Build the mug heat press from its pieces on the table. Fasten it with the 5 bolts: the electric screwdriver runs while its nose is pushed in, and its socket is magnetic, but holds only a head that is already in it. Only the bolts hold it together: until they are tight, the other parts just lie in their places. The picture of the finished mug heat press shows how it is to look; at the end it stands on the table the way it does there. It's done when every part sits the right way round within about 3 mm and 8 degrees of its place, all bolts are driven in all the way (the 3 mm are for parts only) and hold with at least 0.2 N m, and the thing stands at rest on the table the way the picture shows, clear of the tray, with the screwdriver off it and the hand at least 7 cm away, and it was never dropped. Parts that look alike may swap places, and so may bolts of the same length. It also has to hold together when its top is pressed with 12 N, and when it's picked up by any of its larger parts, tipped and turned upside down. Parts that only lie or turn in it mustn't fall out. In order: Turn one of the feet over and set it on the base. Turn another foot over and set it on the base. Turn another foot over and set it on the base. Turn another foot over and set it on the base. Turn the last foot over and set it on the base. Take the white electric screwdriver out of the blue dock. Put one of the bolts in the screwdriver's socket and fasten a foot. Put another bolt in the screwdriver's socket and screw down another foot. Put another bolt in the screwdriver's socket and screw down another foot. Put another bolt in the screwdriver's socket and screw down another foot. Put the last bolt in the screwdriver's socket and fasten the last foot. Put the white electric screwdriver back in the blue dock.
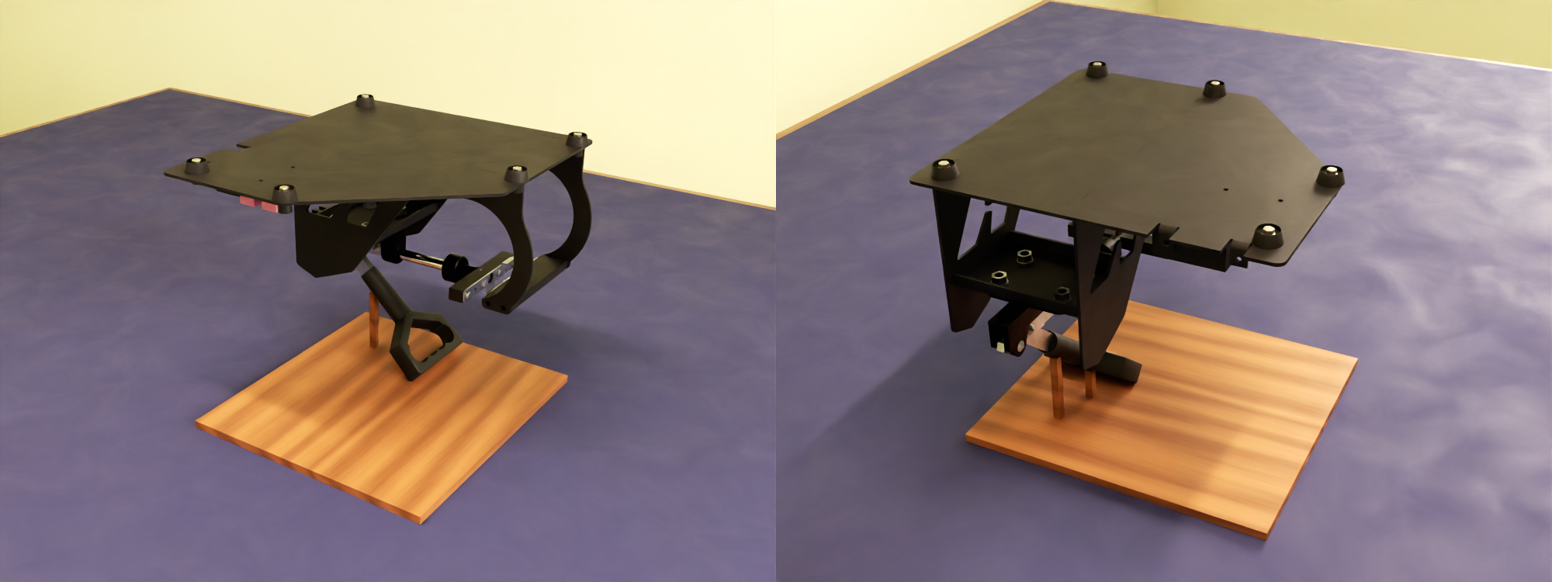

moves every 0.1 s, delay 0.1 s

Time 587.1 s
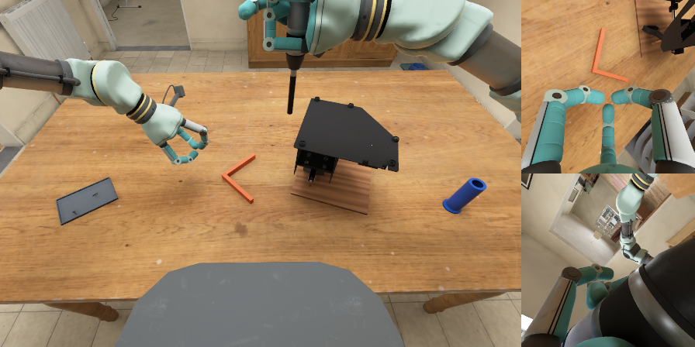C551 R491529341400501508493516402002t500500636i495497583m514484580e609554306 L458612359553584510585447501013t500514633i512493633m487493633e392526303

R472482465500493499500m466518441 L433519490500507518500e476519485
R480487476m464518440 L433519490500507518500e477521485
R490492487501498499500m466518441 L434518490499507517500e479522486
Rm464518440 L435516490499507517500e480523486
R500498497m466518441 L435517492499506516500e481525486
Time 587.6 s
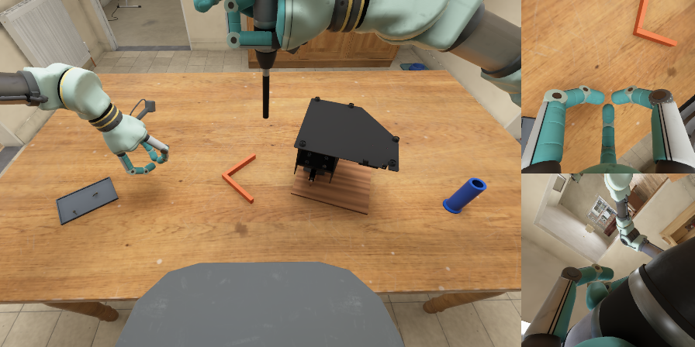C551 R481523330400501500500516401002t500500636i495497583m514484580e604546310 L430620355531595505595469491013t500514633i512493633m487493633e381533296

Rm464518440 L434518492499506516500e483525487
Rm466518441 L432520492499505515500
Rm464518440 L431520491498505514500e489518489
Rm466518441 L431520491498505512500
Rm464518440 L433521490498505511500
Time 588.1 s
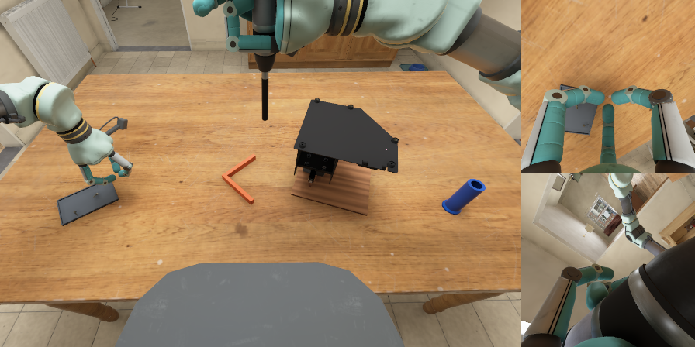C551 R481524330400501500501516401002t500500636i495497583m514484580e604546310 L401629353512599502598489484013t500514633i512493633m487493633e373543290

Rm466518441 L439523491499504509500
Rm464518440 L448524493499503508500
Rm466518441 L464524494
Rm464518440 L480520496
Rm466518441 L493513497
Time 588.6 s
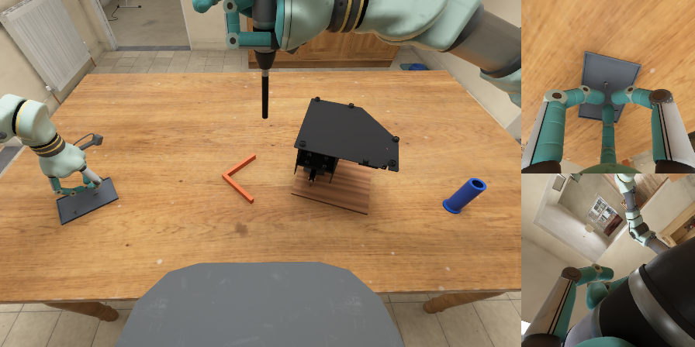C551 R481523330400501500501516401002t500500636i495497583m514484580e604546310 L379639350501600500598499479013t500514633i512493633m487493633e371547287

Rm464518440
Rm466518441
Rm464518440
Rm466518441
Rm464518440 L501498499
Rm466518441
Rm464518440
Rm466518441
Rm464518440
Rm466518441
Rm464518440
Rm466518441
Rm464518440
Rm466518441
Rm464518440
Rm466518441
Rm464518440
Rm466518441
Rm464518440
Rm466518441
Rm464518440
Rm466518441
Rm464518440
Rm466518441
Rm464518440
Rm466518441
Rm464518440
Rm466518441
Rm464518440 L501500499500501500500
Rm466518441 L502502499
Rm464518440 L502504499500502500500
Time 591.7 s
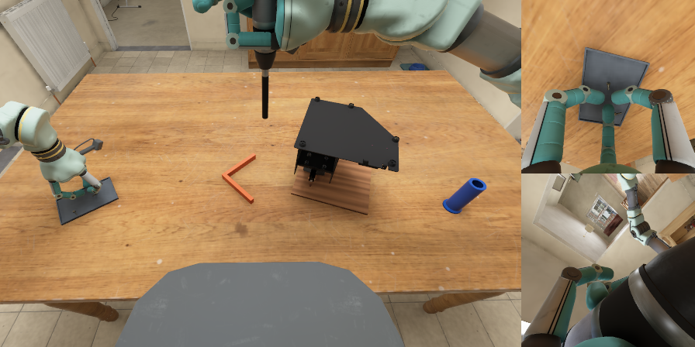C551 R481523330400501500501516401002t500500636i495497583m514484580e604546310 L378641350500600500598500479013t500514633i512493633m487493633e371550287

Rm466518441 L502505499
Rm464518440 L501505499
Rm466518441 L501505499501501500500
Rm464518440 L501505499501502500500
Rm466518441 L501505499
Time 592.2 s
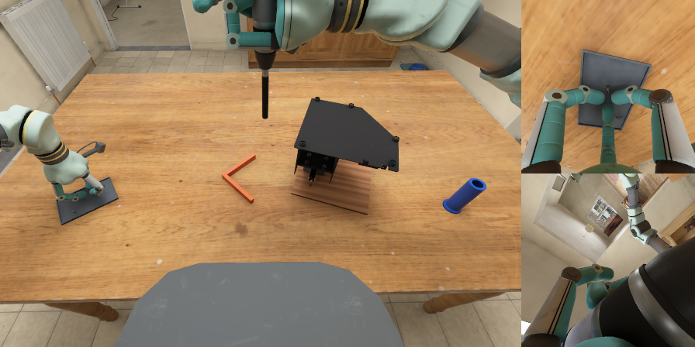C551 R481523330400501500501516401002t500500636i495497583m514484580e604546310 L378644350501600500597499477013t500514633i512493633m487493633e371551287

Rm464518440 L501505498
Rm466518441 L501504498
Rm464518440 L501504498
Rm466518441 L501504499
Rm464518440 L501503499
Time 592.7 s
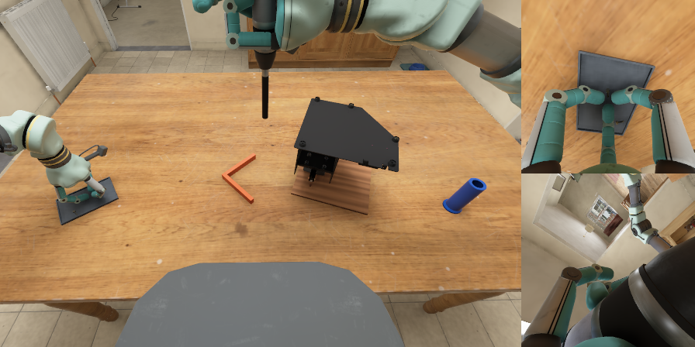C551 R481523330400501500501516401002t500500636i495497583m514484580e604546310 L378647350501600500597499476013t500514633i512493633m487493633e371553288

Rm466518441 L501502499
Rm464518440 L501501499
Rm466518441 L501501500
Rm464518440 L501501499
Rm466518441
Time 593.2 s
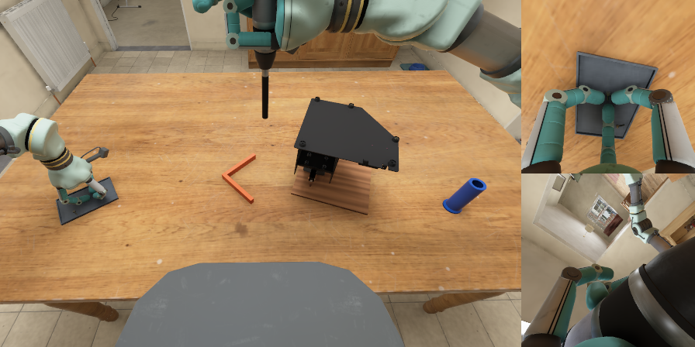C551 R481523330400501500501516401002t500500636i495497583m514484580e604546310 L378648350501600500597499476013t500514633i512493633m487493633e372554288

Rm464518440 L501500498
Rm466518441
Rm464518440 L500501499
Rm466518441 L501498499t500501500m500499500
Rm464518440 Li501500500
Rm466518441 Lm500499501
Rm464518440
Rm466518441
Rm464518440
Rm466518441
Rm464518440
Rm466518441 Lm499500500
Rm464518440 Lm500501500
Rm466518441 L500499498t500498499i497501498m503502498
Rm464518440 L500500498t500496498i495503497m505503497
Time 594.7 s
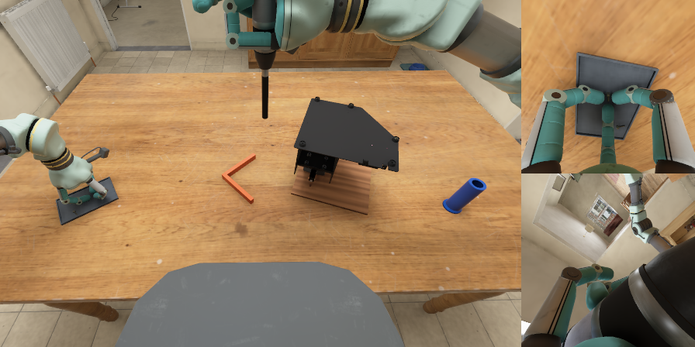C551 R481523330400501499501516401002t500500636i495497583m514484580e604546310 L378649350501600500597499476013t500515632i513493632m488493633e372554288

Rm466518441 Lt500495497i494504496m507504496
Rm464518440 L501500499t500496498i495503497
Rm466518441 Lt500497499i496502498m504502498
Rm464518440 Li498501500m502501500
Rm466518441 L501499498i496502499m503501499
